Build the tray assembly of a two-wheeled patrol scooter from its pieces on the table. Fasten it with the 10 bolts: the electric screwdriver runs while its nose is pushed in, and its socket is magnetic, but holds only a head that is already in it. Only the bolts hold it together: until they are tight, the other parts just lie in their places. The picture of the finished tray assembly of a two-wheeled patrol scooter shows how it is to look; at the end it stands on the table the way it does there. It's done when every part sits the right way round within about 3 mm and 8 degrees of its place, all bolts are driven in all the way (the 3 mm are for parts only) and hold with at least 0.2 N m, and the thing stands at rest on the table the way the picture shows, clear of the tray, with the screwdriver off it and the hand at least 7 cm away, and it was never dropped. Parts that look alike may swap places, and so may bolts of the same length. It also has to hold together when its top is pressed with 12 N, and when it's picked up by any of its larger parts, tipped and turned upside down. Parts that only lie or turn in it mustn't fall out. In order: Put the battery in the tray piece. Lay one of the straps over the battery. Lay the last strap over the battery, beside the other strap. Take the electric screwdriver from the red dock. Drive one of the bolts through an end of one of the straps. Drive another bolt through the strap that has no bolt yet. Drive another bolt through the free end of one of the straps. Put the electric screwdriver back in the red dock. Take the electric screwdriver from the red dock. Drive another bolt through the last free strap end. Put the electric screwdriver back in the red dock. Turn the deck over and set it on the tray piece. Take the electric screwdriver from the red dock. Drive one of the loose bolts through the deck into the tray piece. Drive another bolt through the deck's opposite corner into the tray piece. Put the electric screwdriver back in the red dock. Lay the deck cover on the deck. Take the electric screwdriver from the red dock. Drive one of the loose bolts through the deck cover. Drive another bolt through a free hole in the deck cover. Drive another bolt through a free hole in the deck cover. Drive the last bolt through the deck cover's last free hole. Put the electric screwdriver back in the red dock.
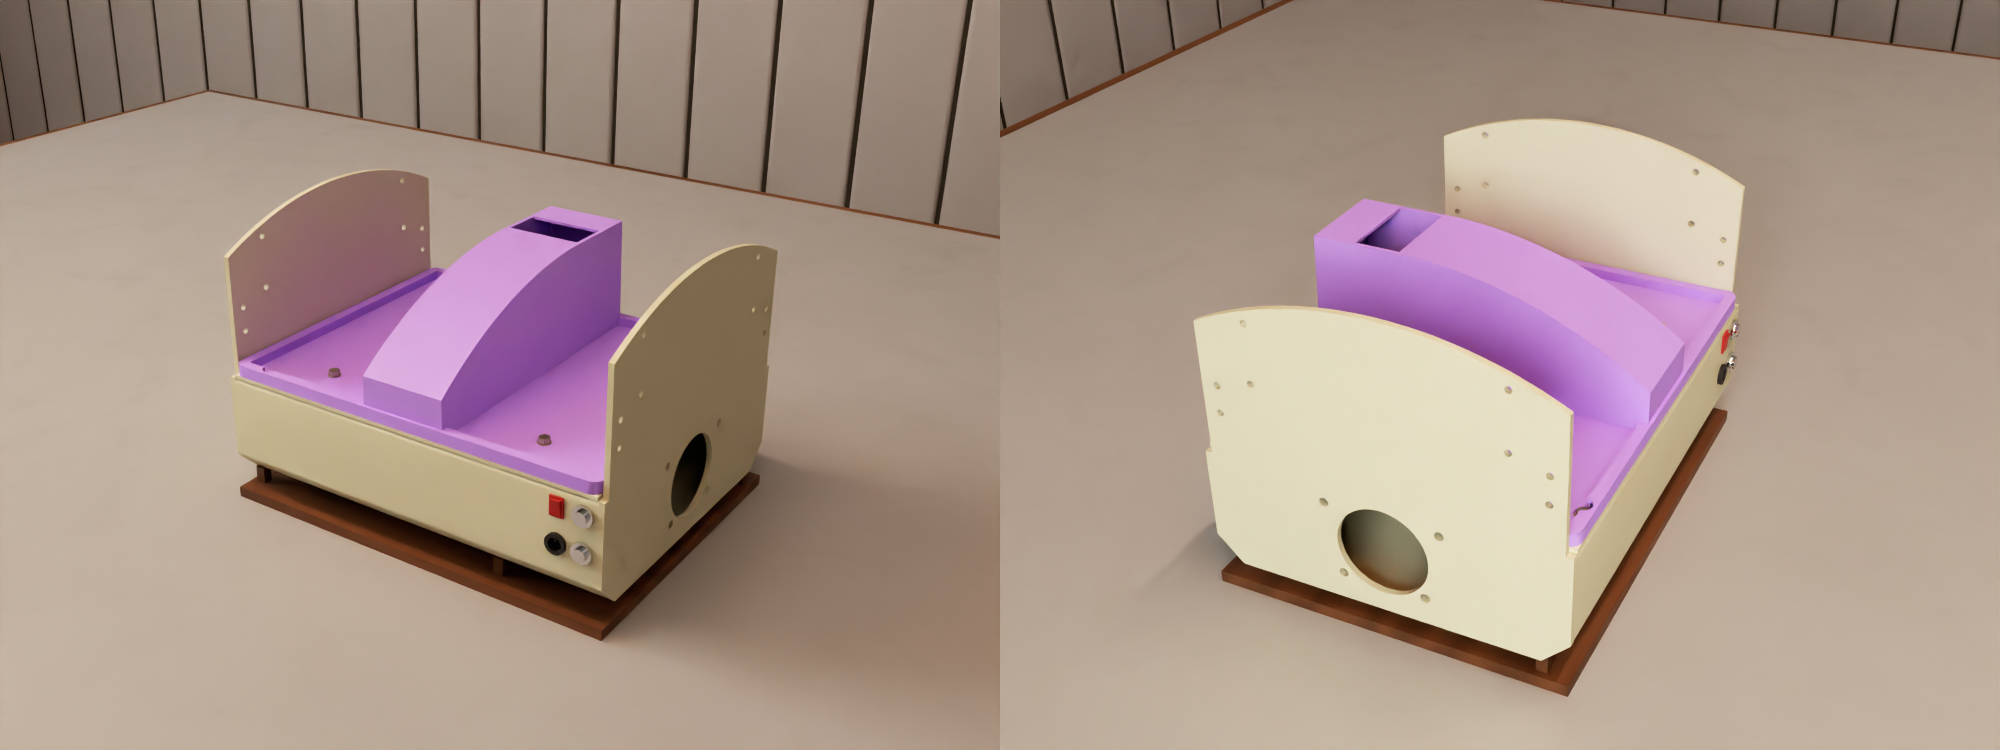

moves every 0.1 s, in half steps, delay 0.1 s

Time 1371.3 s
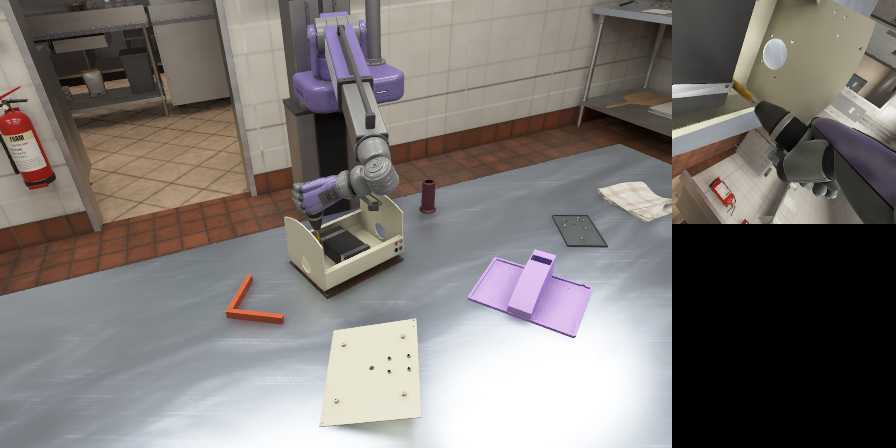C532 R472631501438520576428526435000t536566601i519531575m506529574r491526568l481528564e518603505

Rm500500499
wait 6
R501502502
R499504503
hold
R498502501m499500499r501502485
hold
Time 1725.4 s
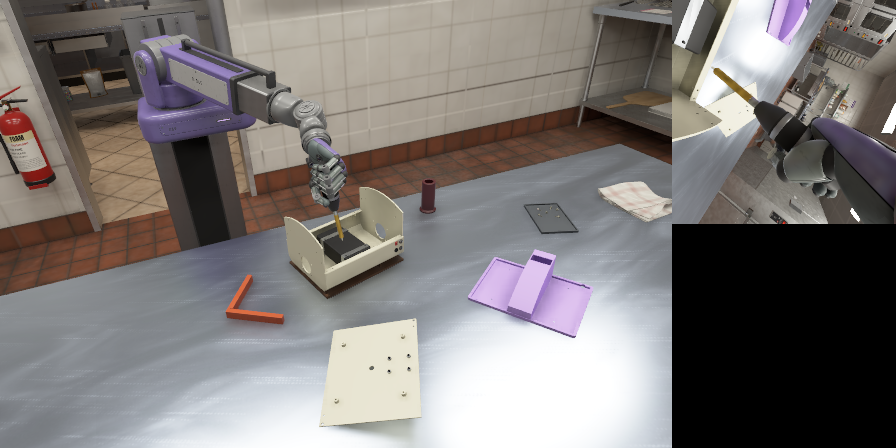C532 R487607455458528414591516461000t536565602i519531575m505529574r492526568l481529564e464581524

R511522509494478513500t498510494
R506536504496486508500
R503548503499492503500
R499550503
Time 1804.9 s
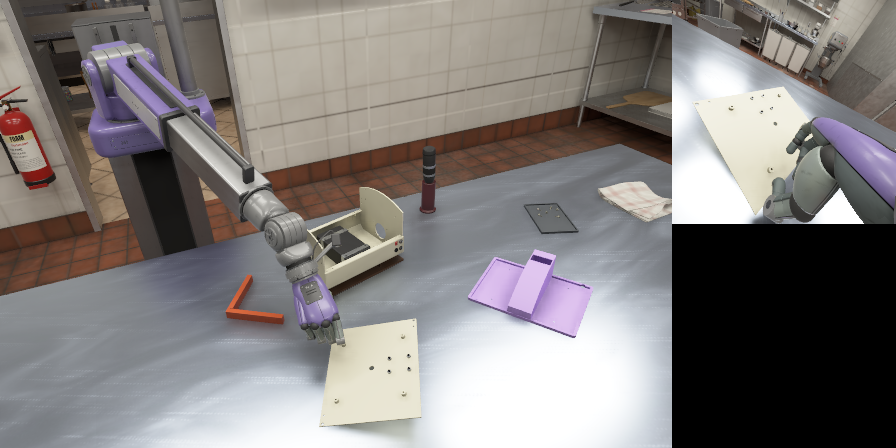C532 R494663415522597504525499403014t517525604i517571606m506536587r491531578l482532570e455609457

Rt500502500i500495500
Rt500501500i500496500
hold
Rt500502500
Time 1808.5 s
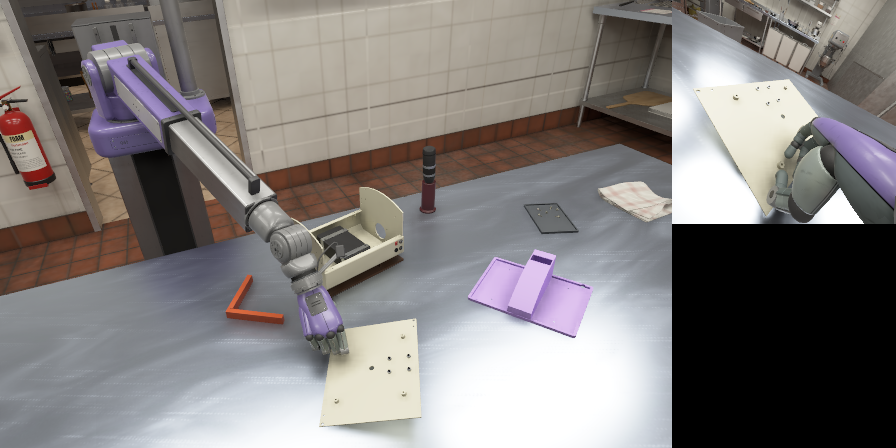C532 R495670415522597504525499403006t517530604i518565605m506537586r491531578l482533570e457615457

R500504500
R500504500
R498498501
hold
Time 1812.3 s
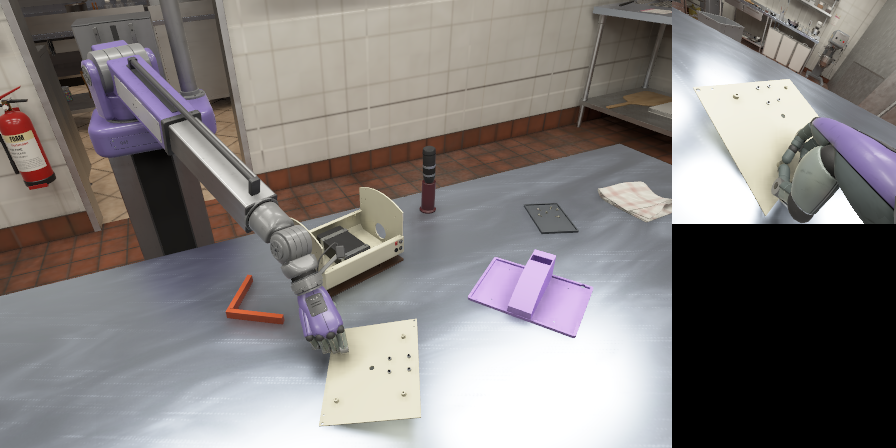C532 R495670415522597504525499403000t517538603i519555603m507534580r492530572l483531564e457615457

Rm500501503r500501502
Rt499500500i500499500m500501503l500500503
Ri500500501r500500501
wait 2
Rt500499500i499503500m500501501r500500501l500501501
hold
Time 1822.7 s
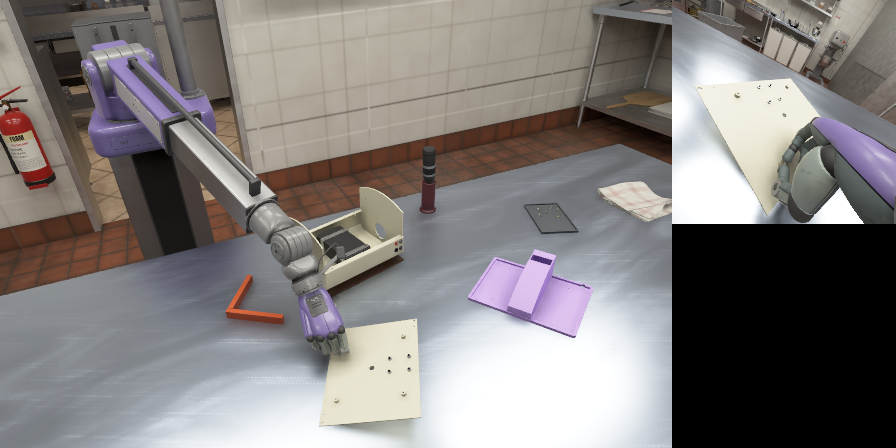C532 R495671415522597505526499403000t518537604i519557603m506534580r492530573l482531565e457616457

R489500493500494500500
R487500492500492500500
R486500490500492500500i500499500
R486500490500492500500t500504499i501498499
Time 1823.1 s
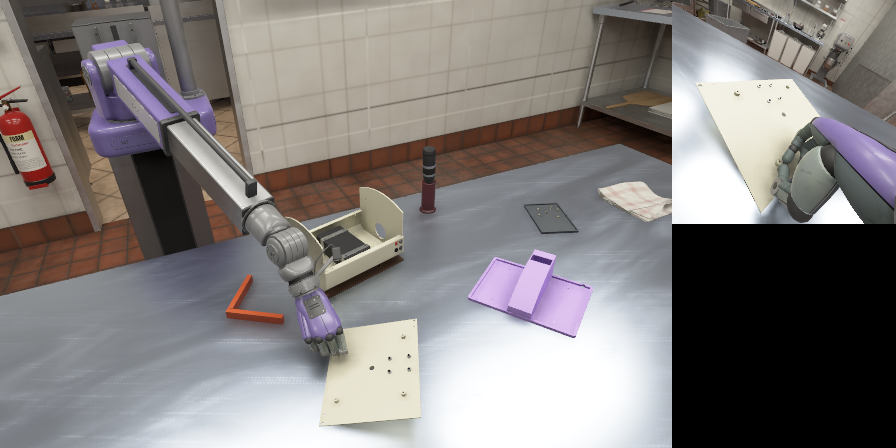C532 R494671414522597506531499405000t518540602i520555602m506534580r492530573l482531565e455616455

R487498492500492500500t500503500i501497499l501500500
R487498494500492500500t500503500i501496498m500500499r500500498l501500499
R501496502500502500500t500504499i500496498m500499498r500500497
Rt500505498i500496497m500499497r500500497l501500498
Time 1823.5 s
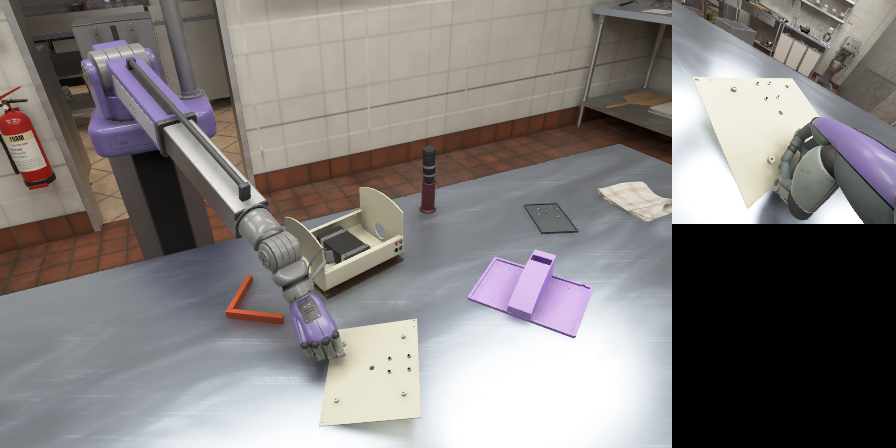C532 R492671413521598506534499406000t518542603i520553602m506534579r492530572l483531564e453616453

Rt501506497i501495497r500500496
Rt501506497m500500497l501500498
Rt501506496i501494496r500500496l501500498
Rt501507496i501493495m500499497
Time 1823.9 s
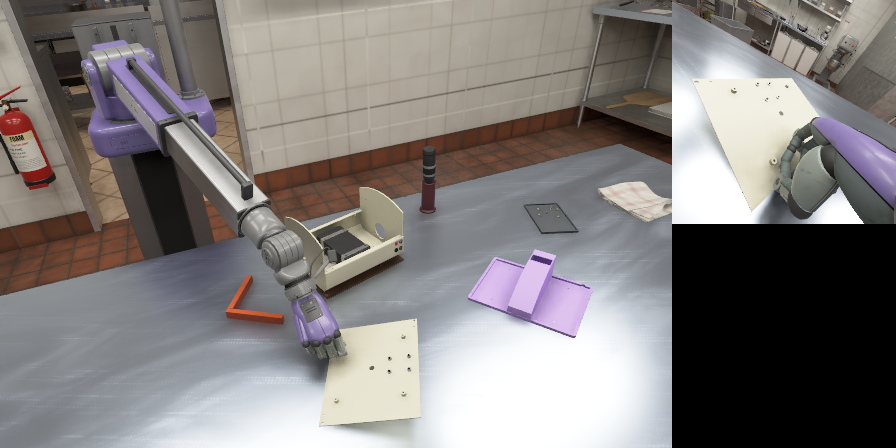C532 R493671413521598506533499405000t518543602i521553602m506534576r492530569l483531562e454616453

Rr499500497l501500499
Rt501508495i502492495m500499497r499500497l501500499
Rt501509495r499500496l501500498
Ri502492494m500500497
Rt502509494r500500497l501500499
Rm500500498l501500499
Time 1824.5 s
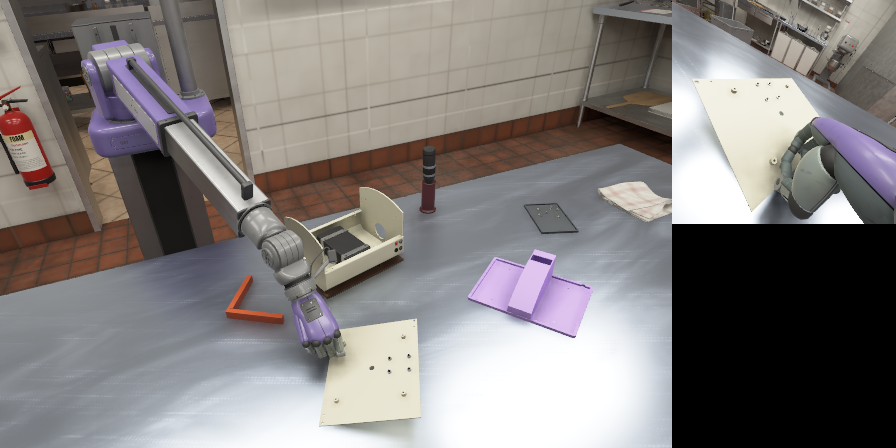C532 R493671413521598506533499405000t518543602i520552602m507533571r492529564l483530557e454616454

Ri502492494
hold
hold
hold
Rm500500499
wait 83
R499494503
R498488501
R498478501
R498462501
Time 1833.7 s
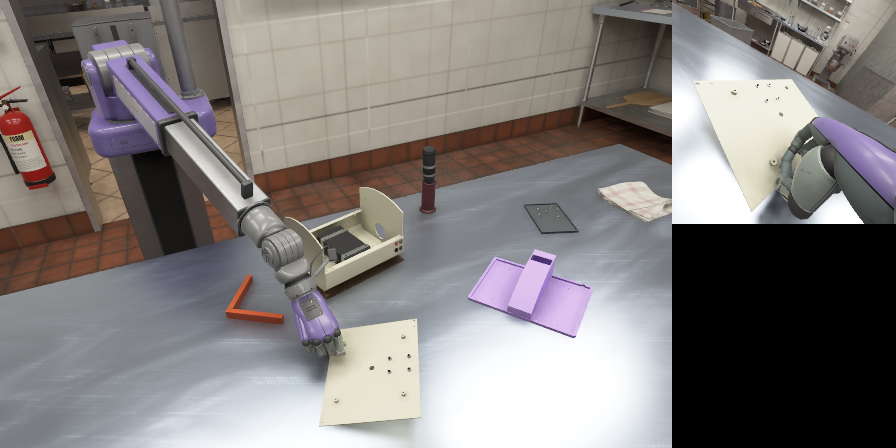C532 R493670413521598506533499405000t518543602i520552602m507533570r492529564l483530557e454614454

R500444500497498499500
R503426497496496499500
R508414491491492499500
R513402487487486498500
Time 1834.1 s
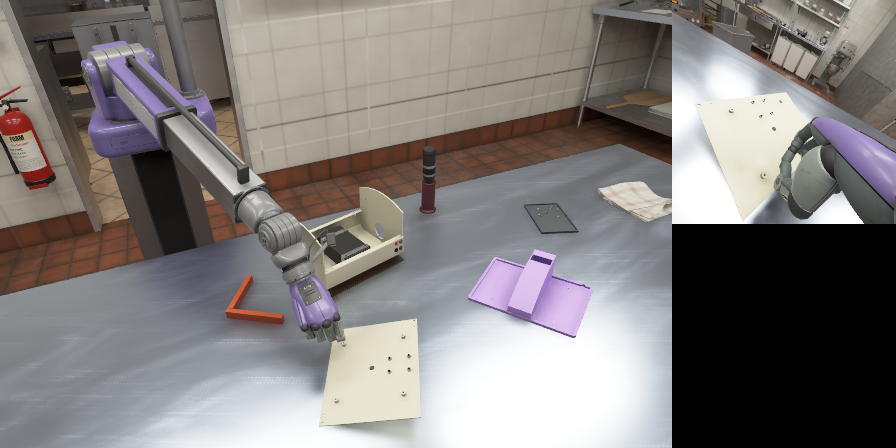C532 R494656413521598504535496406000t518543602i520552602m507533570r492529564l483530557e454603454

R517398482482480496500
R522398478477476495500
R525400475473474494500
R526398472471474495500
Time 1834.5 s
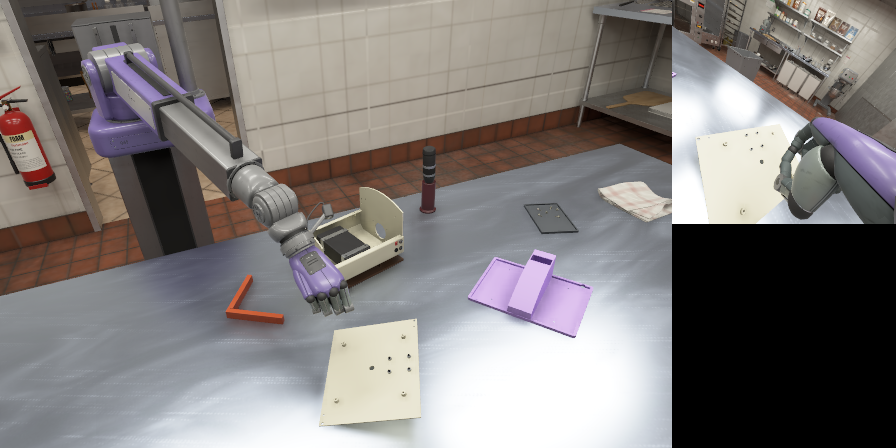C532 R498636408524597492549481415000t518543602i520552602m507533570r492529564l483530557e454590452

R525400473473474494500
R526400472473472494500
R525406475473474494500
R521414476475476494500
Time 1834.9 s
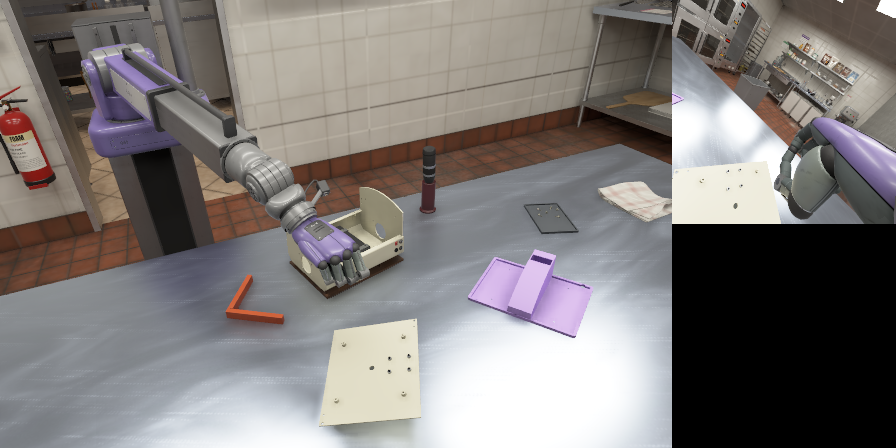C532 R504619402528594481561467428000t518543602i520552602m507533570r492529564l483530557e454581449

R516426480479480494500
R512446485485484494500
R508464491490490497500
hold
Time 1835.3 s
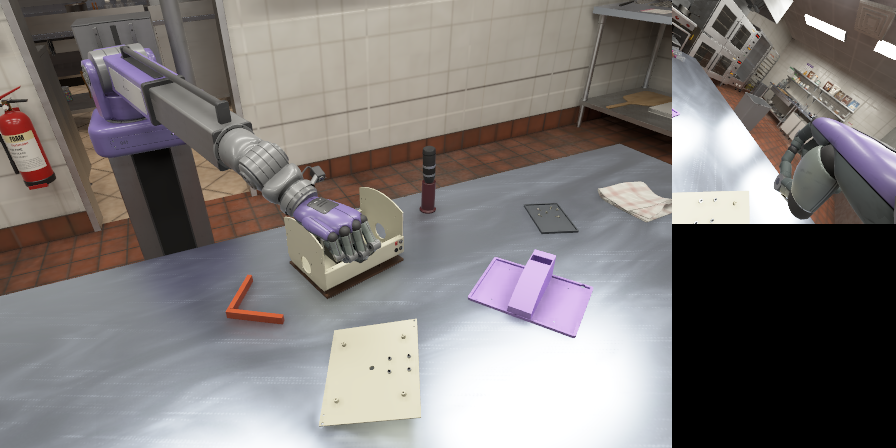C532 R507606398534590472569456442000t518543602i520552602m507533570r492529564l483530557e453571444

hold
hold
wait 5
R499498503
R498506501
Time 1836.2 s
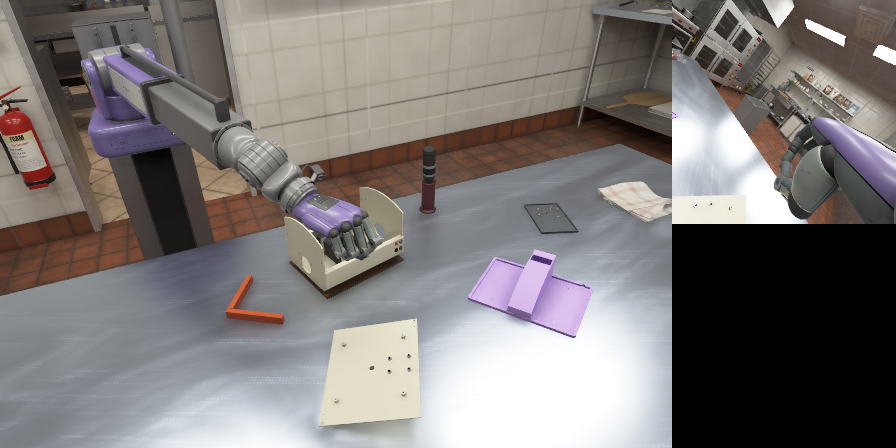C532 R507605398534590472569456443000t518543602i520552602m507533570r492529564l483530557e453571444

R498516501
R496528501
R496540501
R496550501e500558500
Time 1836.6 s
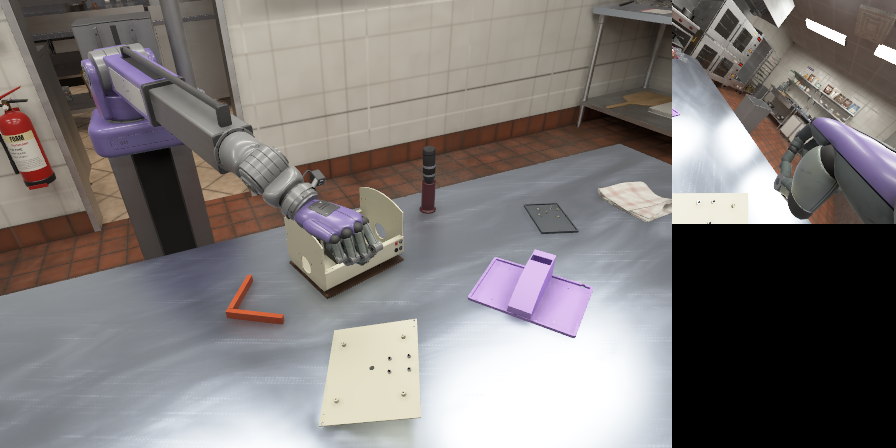C532 R508610398534590472569456443000t518543602i520552602m507533570r492529564l483530557e453576444

R498560501e500570500
R498564501e500576500
R498568501e500580500
R496572501e500584500
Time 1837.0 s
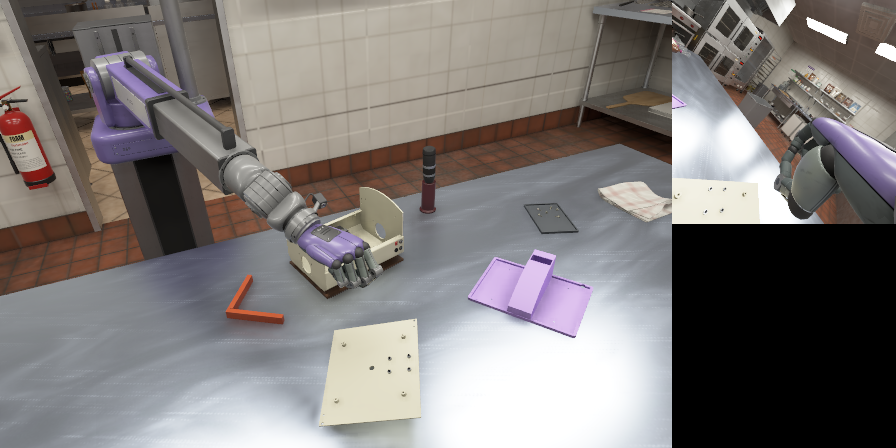C532 R508623398534590472569456443000t518543602i520552602m507533570r492529564l483530557e453590444

R497574503e500588500
R499572503e500588500
R498570501e502586499
R498566501e500584500
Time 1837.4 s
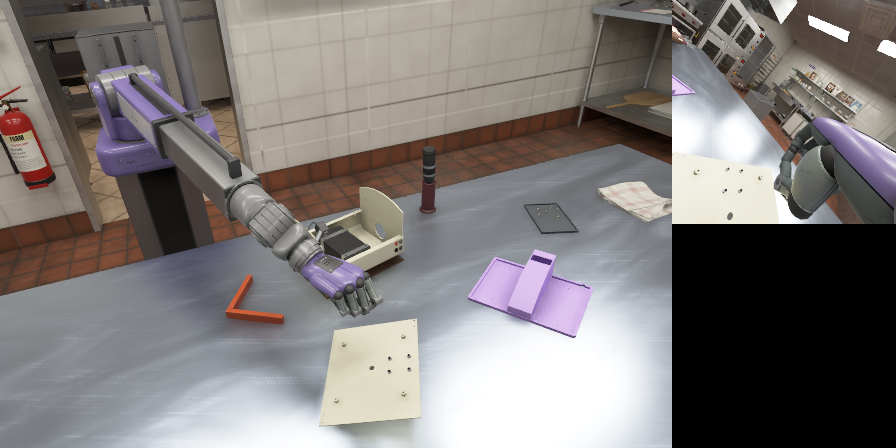C532 R508639398534590472569456443000t518543602i520552602m507533570r492529564l483530557e453605444

R498560501e500578500
R498552501e500572500
R498542501e500564500
R496530501e500552500
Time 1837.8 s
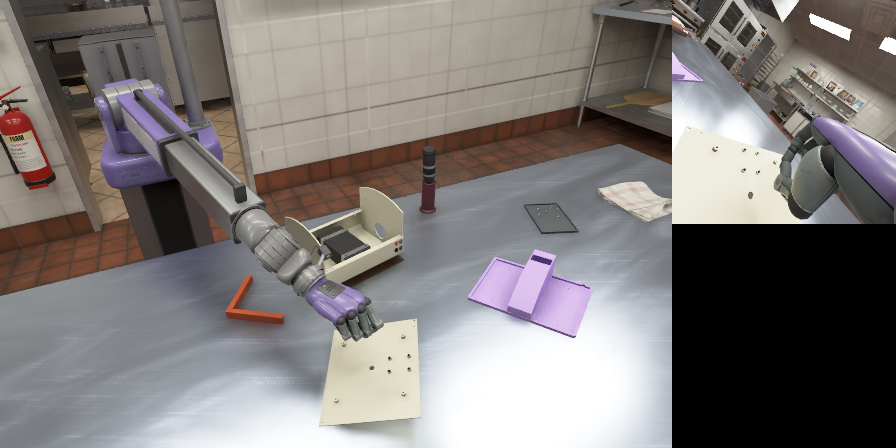C532 R508650398534590471569456443000t518543602i520552602m507533570r492529564l483530557e453614444

R496520501e500540500
R498508501e500528500
Re502518499
Re500512500
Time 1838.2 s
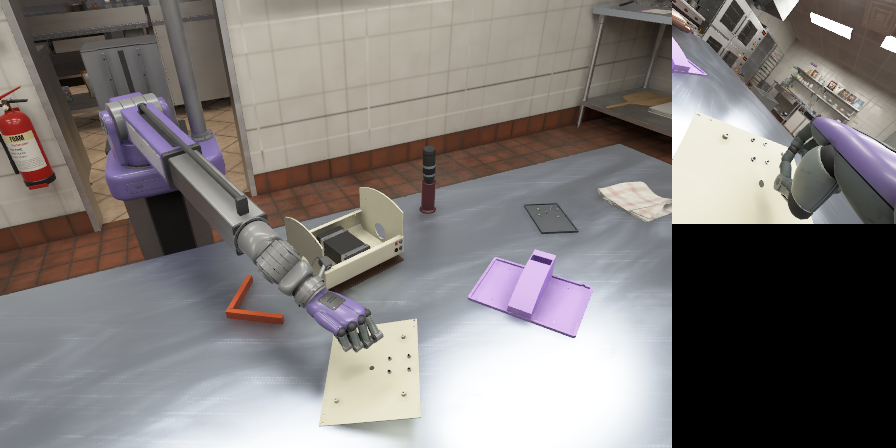C532 R507656398534590472569456443000t518543602i520552602m507533570r492529564l483530557e453620444

hold
hold
hold
hold
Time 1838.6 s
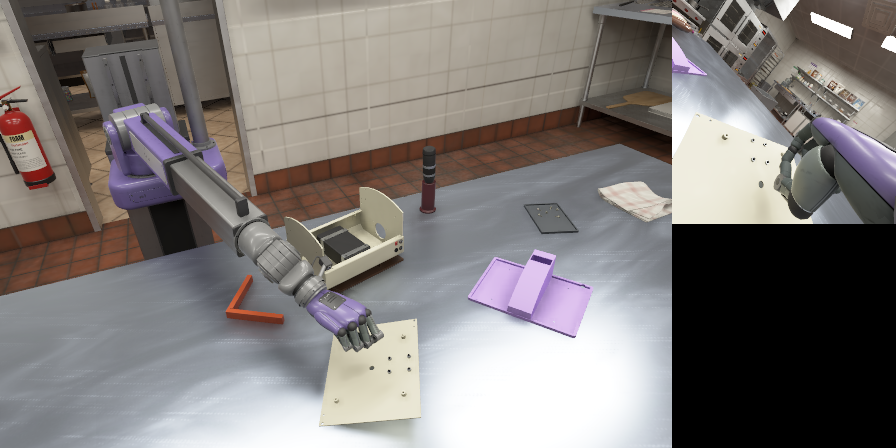C532 R507655398534590472569456443000t518543602i520552602m507533570r492529564l483530557e453620444

hold
hold
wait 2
R498494501
R498488501
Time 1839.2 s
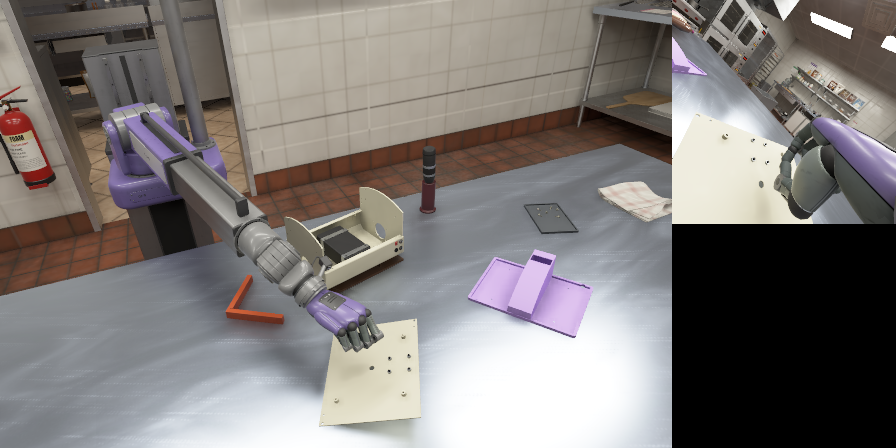C532 R508655398534590472569456443000t518543602i520552602m507533570r492529564l483530557e453620444

R498488501
hold
hold
hold
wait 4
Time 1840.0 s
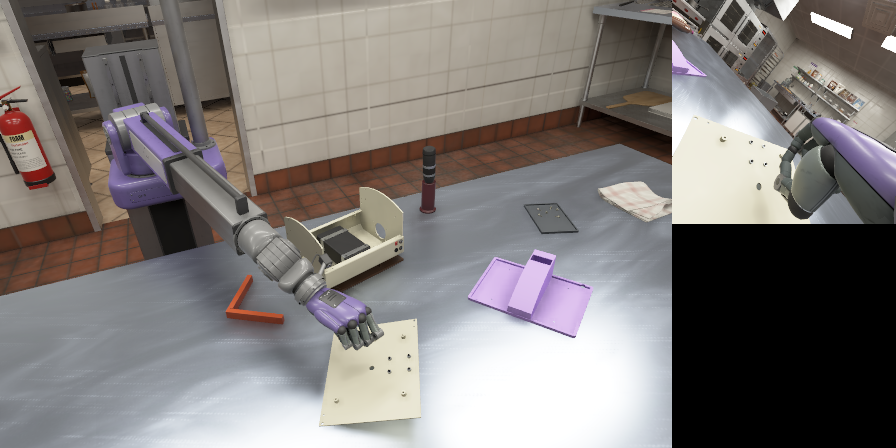C532 R508654398534590472569456443000t518543602i520552602m507533570r492529564l483531557e453619444

hold
Rt501505497i501494497l500501500
Rt501506495i500494502m500500502
Rt502505490i499492511m500500503r499500502l500500502
Rt502505482i498496515m500500508r499500507l500500505
Rt502505480i498500512m500502510r500500506l500500509
Rt501500487i499500505r500502510l499501510
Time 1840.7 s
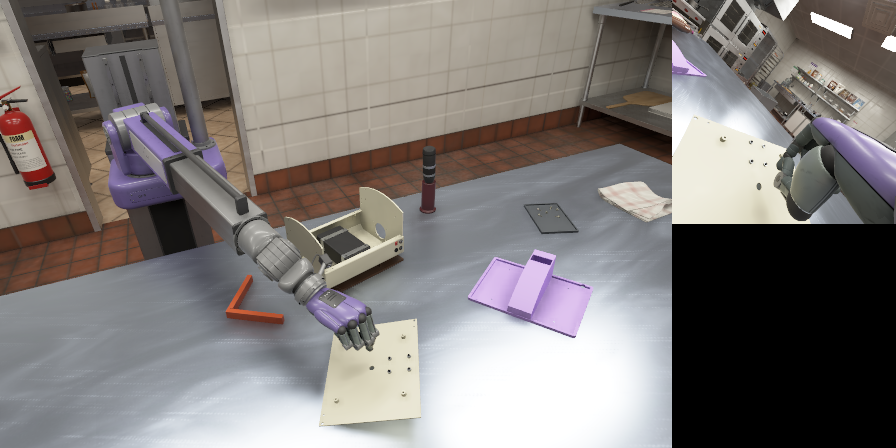C532 R508654398534590472569456443000t519547587i518549618m507533577r492529569l482531562e453619444

Rt501499494i499503502l499500505
Rt501499496i500499500m500501503r499502506l499501503
Rt501500497i500499500m500501503l499501504
Rr500500502
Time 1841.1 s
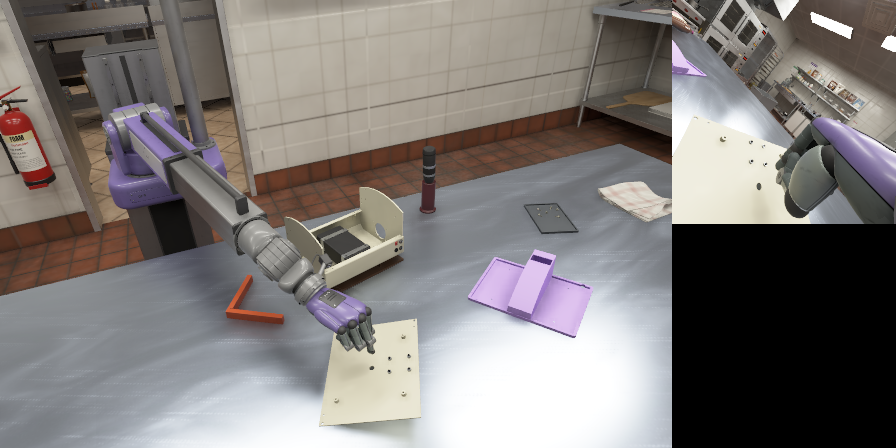C532 R508654398534590472569456443000t521545581i518550619m507534581r491532577l481532568e453619444

Rm500501503
hold
hold
Rm500501503
hold
hold
hold
Rm500501503
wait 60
R497504503
R497512503
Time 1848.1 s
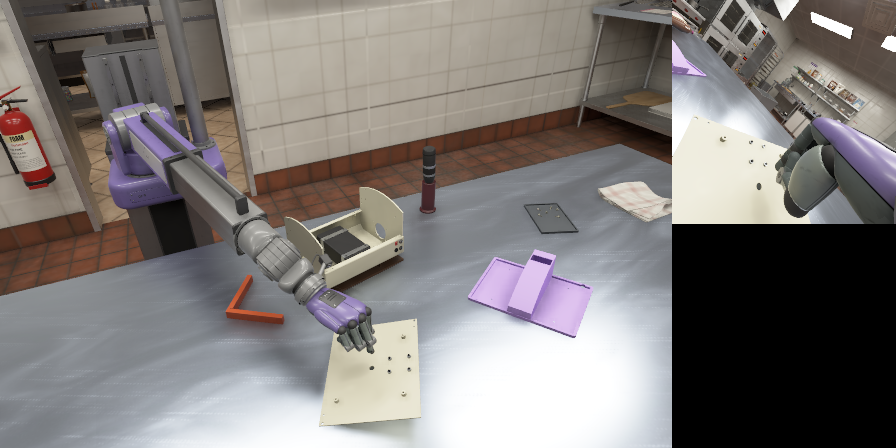C532 R507654398534590472569456443000t521545581i518550619m507535582r492531578l480532571e453619444

R495526504
R494534502
R494534502
R494528502
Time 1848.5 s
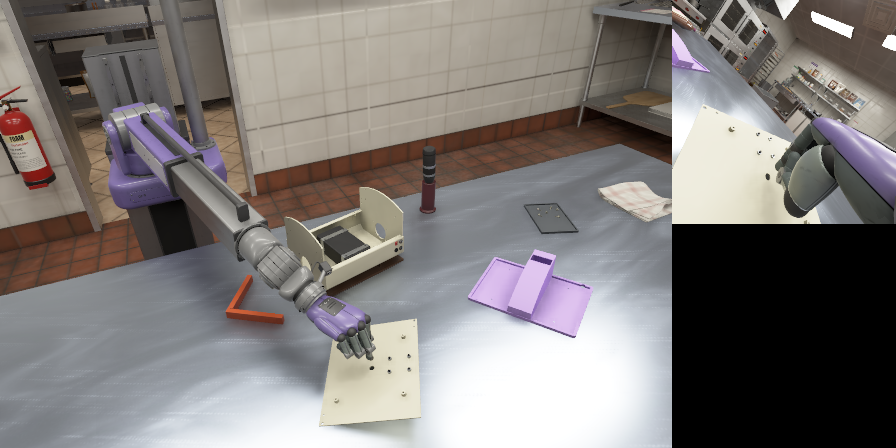C532 R507661398534590472569456443000t521545581i518550619m507535582r492531578l480532571e453625445

R495514504
hold
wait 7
R498498501
R498500501
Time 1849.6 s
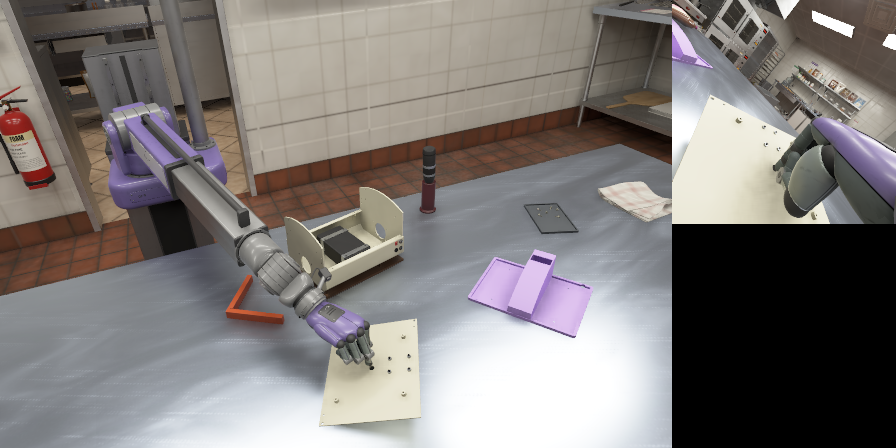C532 R507663399534590472569456443000t521545581i518550619m507535582r492531578l480532571e453627445

R500502500
R500502500
R500502500
R499504503
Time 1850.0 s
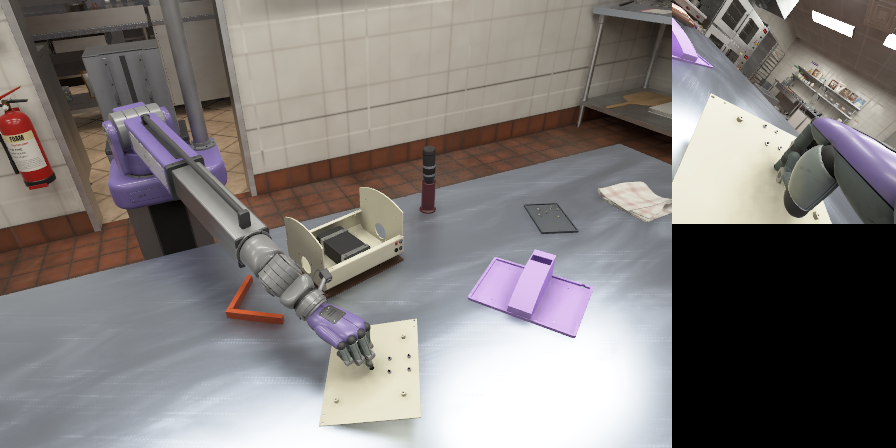C532 R507664398534590472569456443000t521545581i518550619m507535582r492531578l480532571e453628445

R499504503
R501504502
R500504500
R498498501
